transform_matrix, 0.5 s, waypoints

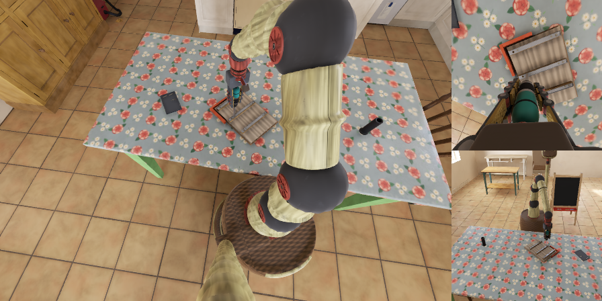R 566 -55 930, 2 1 -100, 9 -100 -1, 34. Base. Camera 34 172 1623, 38 -13 -91, -31 -95 0
matrix: 0.996 0.089 0.016 0.566 0.089 -0.996 0.010 -0.055 0.017 -0.009 -1.000 0.930; gripper: 0.034
base: 0.000 0.000 0.000

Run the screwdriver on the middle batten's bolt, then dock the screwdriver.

matrix: 0.996 0.089 0.016 0.566 0.089 -0.996 0.009 -0.055 0.017 -0.008 -1.000 0.931; gripper: 0.001
